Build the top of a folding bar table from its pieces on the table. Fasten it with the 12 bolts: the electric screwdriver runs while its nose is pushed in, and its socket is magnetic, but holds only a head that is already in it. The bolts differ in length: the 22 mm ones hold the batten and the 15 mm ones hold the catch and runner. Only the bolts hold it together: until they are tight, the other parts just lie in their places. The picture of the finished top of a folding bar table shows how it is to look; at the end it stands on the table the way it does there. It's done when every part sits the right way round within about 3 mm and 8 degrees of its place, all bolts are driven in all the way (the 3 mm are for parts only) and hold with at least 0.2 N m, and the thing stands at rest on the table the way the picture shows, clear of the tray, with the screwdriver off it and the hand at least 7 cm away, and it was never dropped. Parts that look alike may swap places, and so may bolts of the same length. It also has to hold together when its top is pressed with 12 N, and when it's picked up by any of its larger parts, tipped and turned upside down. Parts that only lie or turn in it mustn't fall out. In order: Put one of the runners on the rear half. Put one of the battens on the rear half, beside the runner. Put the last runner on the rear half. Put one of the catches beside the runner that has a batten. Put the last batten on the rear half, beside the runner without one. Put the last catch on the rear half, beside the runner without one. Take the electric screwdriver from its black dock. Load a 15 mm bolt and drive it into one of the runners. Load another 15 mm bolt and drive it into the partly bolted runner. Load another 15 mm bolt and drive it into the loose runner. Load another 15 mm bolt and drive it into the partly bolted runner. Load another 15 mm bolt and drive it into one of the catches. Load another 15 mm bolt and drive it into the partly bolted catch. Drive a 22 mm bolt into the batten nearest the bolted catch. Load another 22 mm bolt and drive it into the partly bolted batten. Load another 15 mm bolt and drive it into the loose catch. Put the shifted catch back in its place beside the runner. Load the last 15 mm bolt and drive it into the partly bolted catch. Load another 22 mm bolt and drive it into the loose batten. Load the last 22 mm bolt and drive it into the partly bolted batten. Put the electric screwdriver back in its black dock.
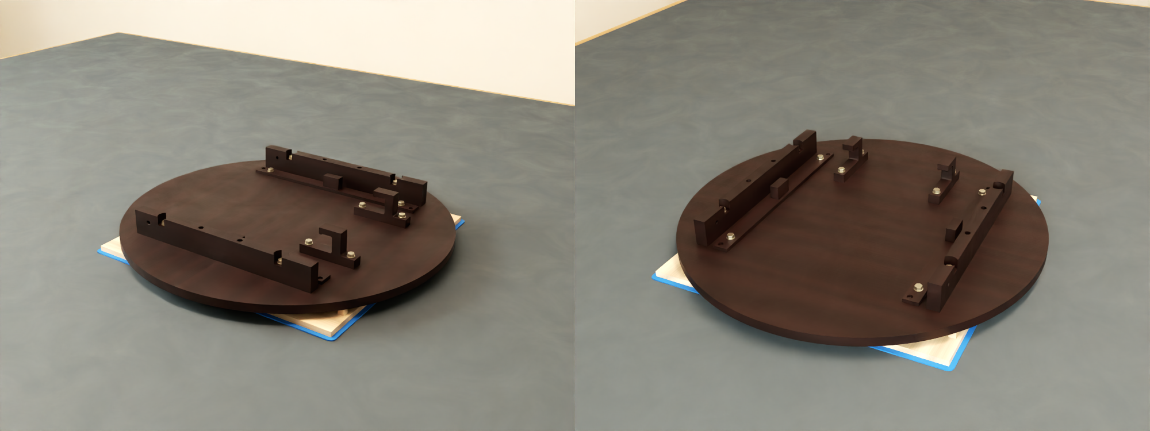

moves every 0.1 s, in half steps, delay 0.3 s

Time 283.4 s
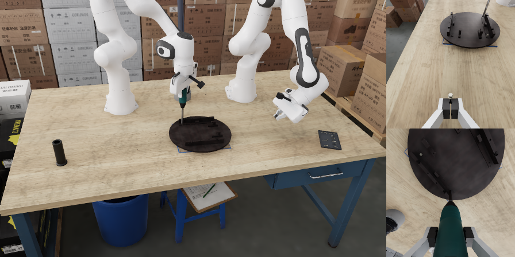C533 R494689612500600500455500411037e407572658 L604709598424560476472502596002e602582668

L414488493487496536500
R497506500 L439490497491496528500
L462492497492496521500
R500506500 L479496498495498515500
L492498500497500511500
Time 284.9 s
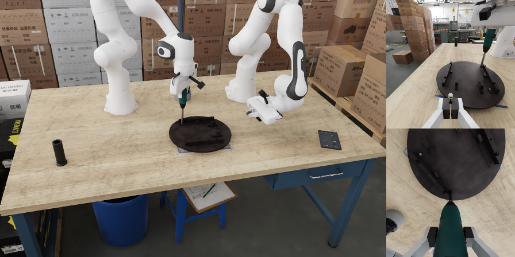C533 R494690613500600500455500411037e408572658 L571703594407514465465500594002e604586660

R499506501
R497506500
hold
hold
hold
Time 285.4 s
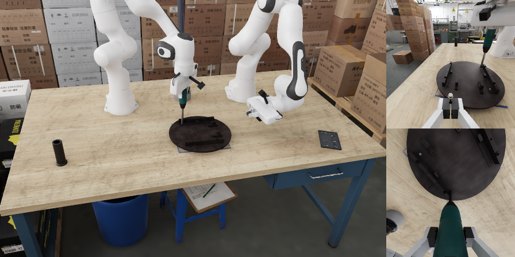C533 R494690613500600500455500411037e408572658 L571703594407514465465500594002e604586660

hold
hold
hold
hold
hold
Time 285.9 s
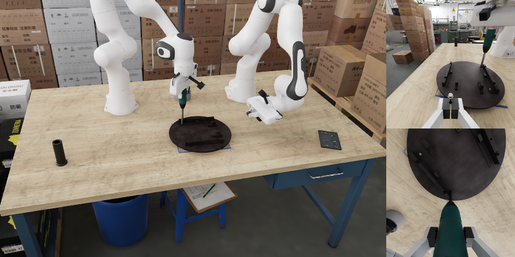C533 R494690613500600500455500411037e408572658 L571703594407514465465500594002e604586660

hold
hold
hold
hold
hold
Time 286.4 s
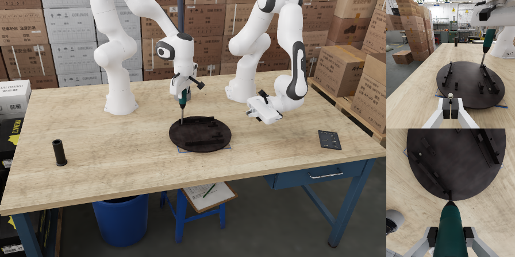C533 R494690613500600500455500411037e408572658 L571703594407514465465500594002e604586660

hold
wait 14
R500502500
R500500500
R500500500
hold
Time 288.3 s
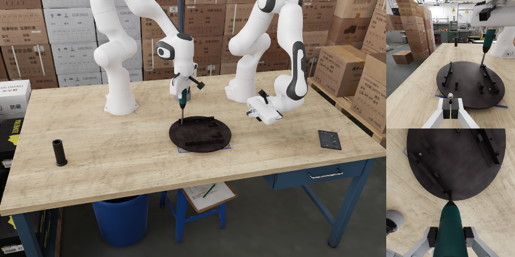C533 R494690613500600500455500411037e408572658 L571703594407514465465500594002e604586660

R500500500
R499502501
R499504501
R499506501
R500506500
R500508500
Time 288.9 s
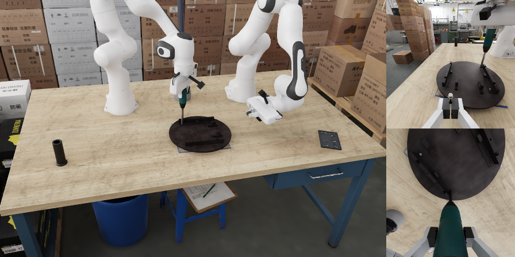C533 R494690613500600500455500411037e408572658 L571703594407514465465500594002e604586660

hold
R497508500
R497508500
R497508500
hold
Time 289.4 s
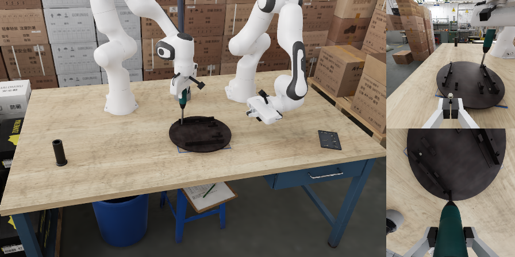C533 R494690613500600500455500411037e408572658 L571703594407514465465500594002e604586660

hold
hold
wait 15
R499502501
R499486501
R500468500
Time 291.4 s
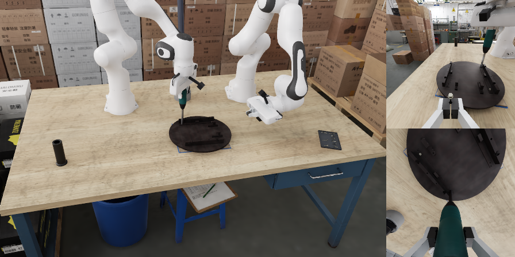C533 R494691613500600500455500411037e408572658 L571703594407514465465500594002e604586660

R504446499
R517430495503502500500e470502509
R544430489
R570442484503502500500
R588452480503504500500
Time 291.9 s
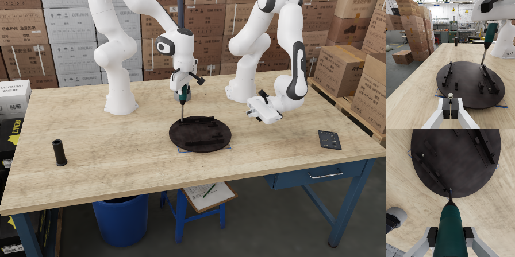C533 R494683613500600500454500411037e404572660 L571703594407514465465500594002e604586660

R597458478
R601462476503502497500
R600462478
R598462476501500499500
R597462475
